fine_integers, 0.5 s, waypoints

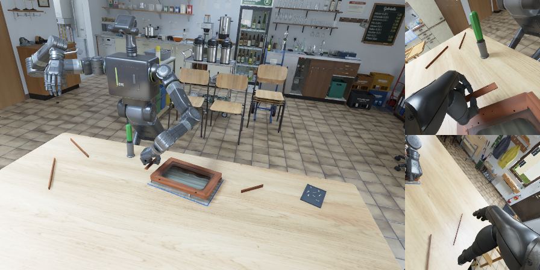R 400 -173 388, 0 0 -100, 91 42 0, 96, tips 15 -12 123, 21 106 124, 4 106 125, -13 107 122, -28 104 102. L 425 308 73, -24 4 -97, 9 100 2, 4, tips 17 -34 106, 18 -60 108, 6 -45 63, -10 -42 56, -22 -42 51. Base. Camera 1384 745 779, -87 -17 -45, -23 97 7
40019,-17350,38815,-16891,-26453,7,9600,1495,-1196,12309,2111,10565,12424,395,10619,12530,-1254,10668,12163,-2816,10436,10223,42544,30809,7308,-1320,-28901,-404,388,1738,-3359,10607,1810,-6006,10758,617,-4488,6269,-1039,-4247,5609,-2176,-4199,5101,0,0,0

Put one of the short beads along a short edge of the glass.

40019,-17361,38822,-16924,-26498,-2,9600,1493,-1193,12310,2113,10562,12425,394,10616,12531,-1256,10666,12164,-2816,10434,10224,40132,36555,5869,-2636,-28615,-715,0,1822,-4009,10296,1978,-5290,10401,620,-4464,6285,-974,-4124,5710,-2107,-4080,5211,6,5,1
